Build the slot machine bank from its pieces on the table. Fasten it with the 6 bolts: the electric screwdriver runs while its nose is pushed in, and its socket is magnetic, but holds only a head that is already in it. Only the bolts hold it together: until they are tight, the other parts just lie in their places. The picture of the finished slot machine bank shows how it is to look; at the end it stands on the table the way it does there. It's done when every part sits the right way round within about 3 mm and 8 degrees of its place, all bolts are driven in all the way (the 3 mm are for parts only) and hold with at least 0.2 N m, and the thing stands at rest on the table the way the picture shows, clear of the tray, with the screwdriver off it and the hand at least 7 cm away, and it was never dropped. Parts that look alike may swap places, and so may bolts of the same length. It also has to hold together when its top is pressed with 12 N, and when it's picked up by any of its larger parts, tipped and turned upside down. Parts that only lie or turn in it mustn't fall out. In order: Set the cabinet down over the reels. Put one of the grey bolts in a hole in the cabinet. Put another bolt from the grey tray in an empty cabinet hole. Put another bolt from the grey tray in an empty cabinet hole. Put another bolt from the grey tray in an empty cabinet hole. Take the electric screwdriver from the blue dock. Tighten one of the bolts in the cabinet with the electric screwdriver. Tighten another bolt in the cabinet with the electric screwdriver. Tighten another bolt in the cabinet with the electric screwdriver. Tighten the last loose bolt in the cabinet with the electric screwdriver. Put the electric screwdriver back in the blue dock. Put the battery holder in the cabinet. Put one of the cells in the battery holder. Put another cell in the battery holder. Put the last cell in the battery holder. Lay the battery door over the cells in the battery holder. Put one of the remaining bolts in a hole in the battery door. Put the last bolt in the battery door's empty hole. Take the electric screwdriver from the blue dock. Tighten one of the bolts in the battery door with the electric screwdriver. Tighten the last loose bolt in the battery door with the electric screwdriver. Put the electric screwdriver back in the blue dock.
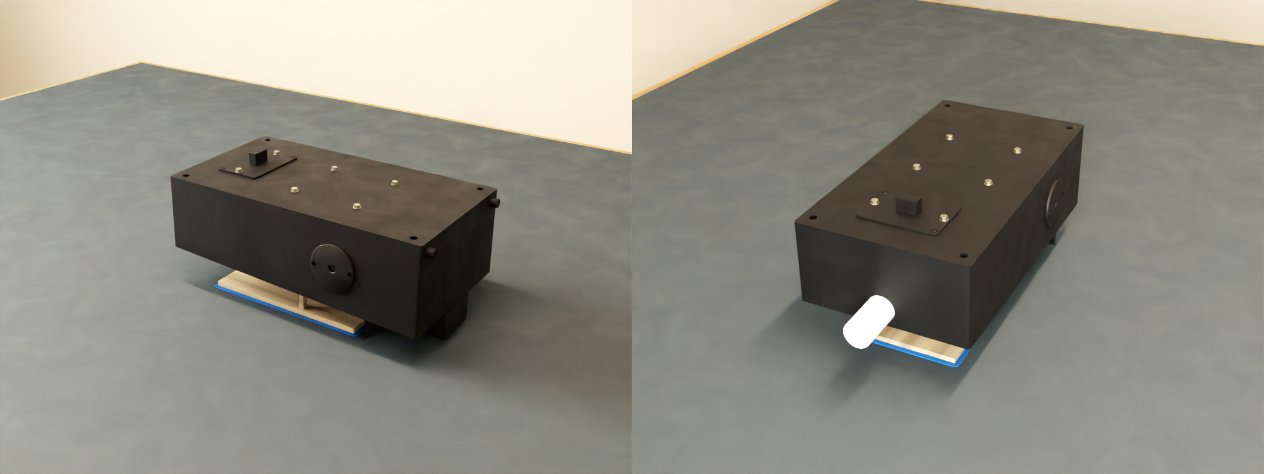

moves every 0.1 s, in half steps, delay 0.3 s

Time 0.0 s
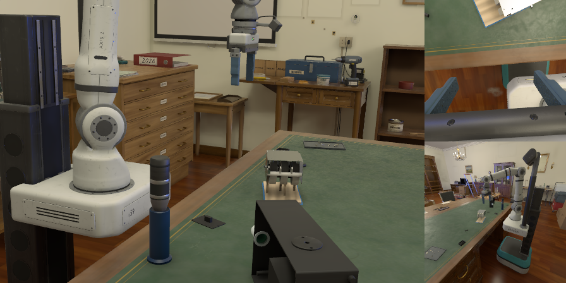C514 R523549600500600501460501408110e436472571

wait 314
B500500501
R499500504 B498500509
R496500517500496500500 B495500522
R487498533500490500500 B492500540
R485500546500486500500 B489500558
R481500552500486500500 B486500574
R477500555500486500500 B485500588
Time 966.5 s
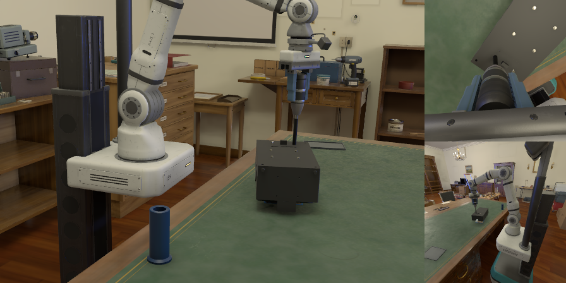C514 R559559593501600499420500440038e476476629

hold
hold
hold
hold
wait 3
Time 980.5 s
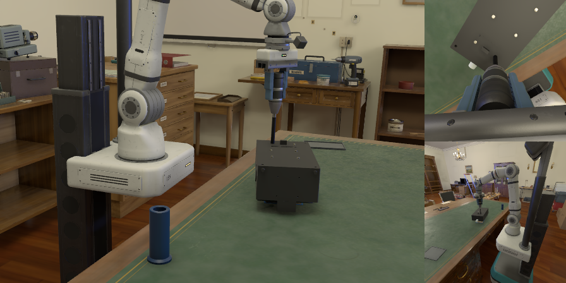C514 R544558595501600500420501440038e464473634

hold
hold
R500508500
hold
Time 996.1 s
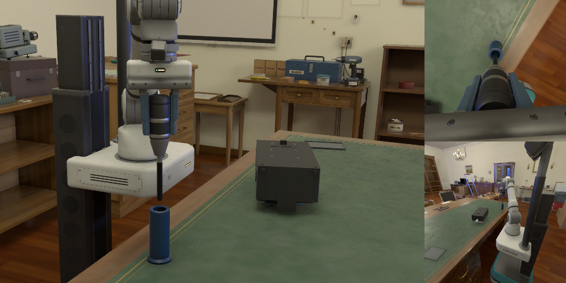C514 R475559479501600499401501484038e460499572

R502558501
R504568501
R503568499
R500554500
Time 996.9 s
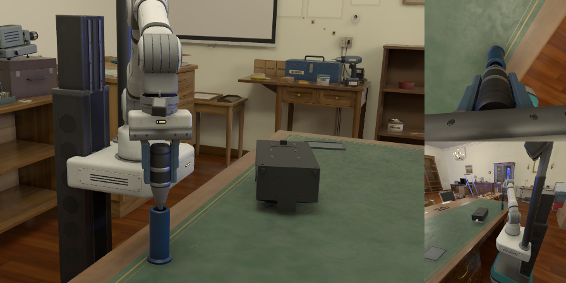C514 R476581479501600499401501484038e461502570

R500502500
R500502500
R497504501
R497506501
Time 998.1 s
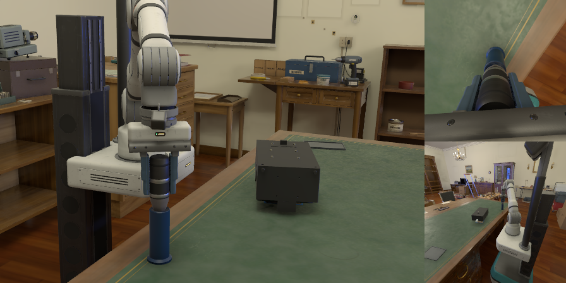C514 R475586479501600499401501484038e461503569

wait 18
R497500498499500502517
R497502498
hold
hold
hold
hold
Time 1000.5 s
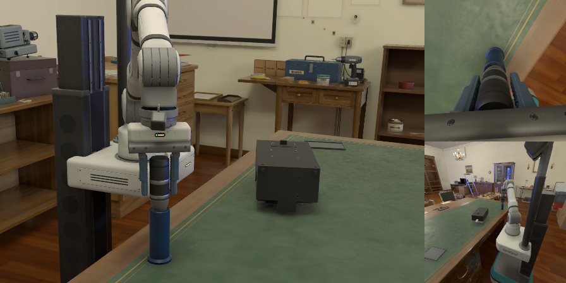C514 R475587479501600499401501484052e461503569

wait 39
R500492500
R500478500
R498456499
R498434499
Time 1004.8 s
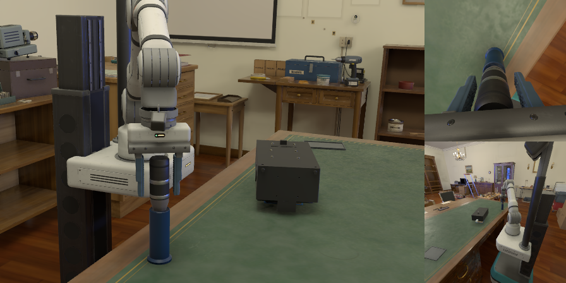C514 R475587479501600499401500484055e461503569

R501422498
R502424501
R500438500
R498456499
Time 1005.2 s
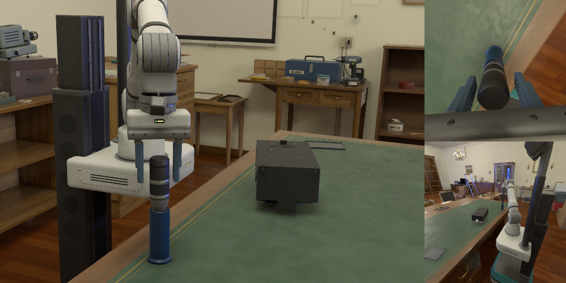C514 R475578479501600499401500484055e460502570

R499474497
R500490500
hold
hold
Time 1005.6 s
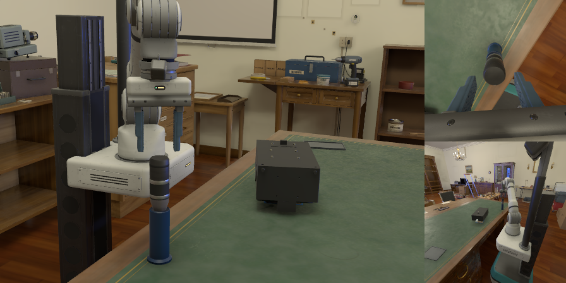C514 R475565479501600498401500484055e460500572

hold
hold
hold
hold
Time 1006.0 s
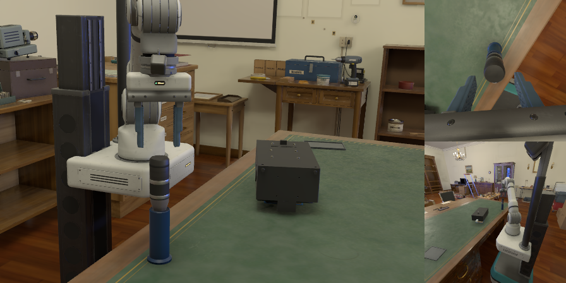C514 R475563479501600499401500484055e460500572

hold
hold
hold
hold
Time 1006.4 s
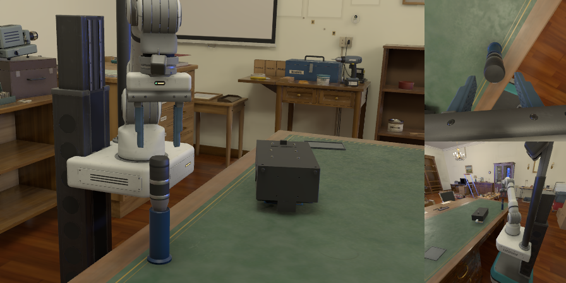C514 R475564479501600499401500484055e460500572

hold
hold
hold
hold
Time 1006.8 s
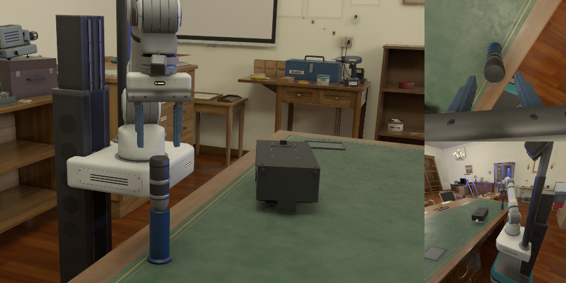C514 R475564479501600499401500484055e460500572

done
